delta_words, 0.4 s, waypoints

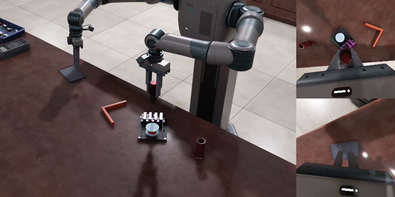R -367 1157 1872, -6 100 -8, 35 -5 -94, 18. L 46 1018 1423, 0 100 0, -81 0 59, 37. Base. Camera 1217, 1 60 80, 100 -2 0

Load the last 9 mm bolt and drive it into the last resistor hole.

R left 20 down 25 away 20 tipaway 1 ccw 4 tipleft 6 L up 1 close 10 B500500500
